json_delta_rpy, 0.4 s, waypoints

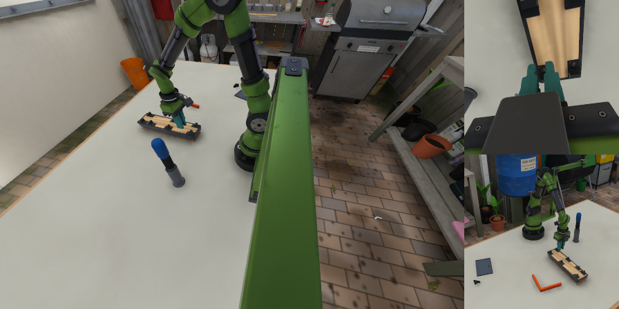R 332 -34 90, -5 0 -100, -10 -100 1, 13. Camera -3 427 540, 14 -60 -78, -97 -23 0

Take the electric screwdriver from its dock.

{"arm": {"position": {"x": -1.9, "y": 3.0, "z": 3.1}, "grip": 0.56}}
